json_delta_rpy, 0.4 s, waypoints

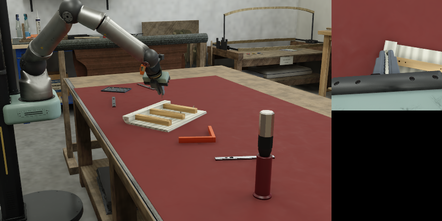R 579 -228 83, 39 47 -79, 76 -65 -1, 6. Base. Camera -23 -1872 496, 34 90 -28, 93 -36 -2

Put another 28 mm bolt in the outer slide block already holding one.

{"arm": {"position": {"x": 9.5, "y": -33.8, "z": -16.4}, "rotation": {"roll": 4.3, "pitch": -4.0, "yaw": -0.1}, "grip": 0.00}}
